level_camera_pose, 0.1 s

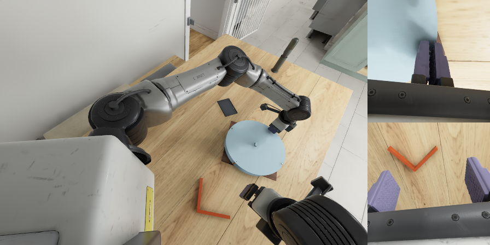R 199 407 -12, 12 98 12, 70 0 -71, 94. L 440 616 315, 0 100 -1, 78 0 62, 5. Base. Camera 681, 0 87 50, 100 0 0
R550602247512598512570500429094 L610654329500600499578500562005 B500500500

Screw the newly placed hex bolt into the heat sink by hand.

L610654329500600500578500562000
